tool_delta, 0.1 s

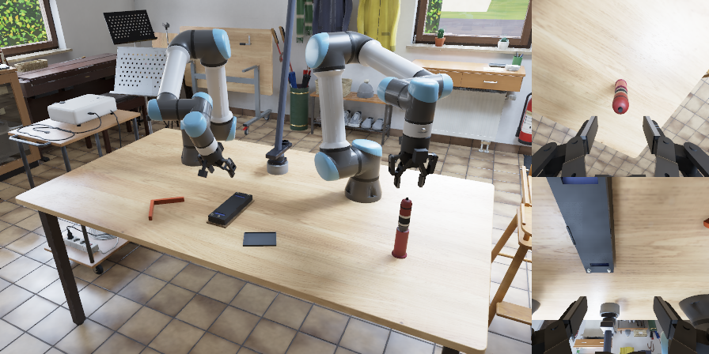R -184 673 1430, 23 87 44, -89 0 46, 85. L 413 553 1088, 0 100 1, 100 0 5, 62. Camera 819, -1 44 90, 100 2 0

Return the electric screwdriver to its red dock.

done
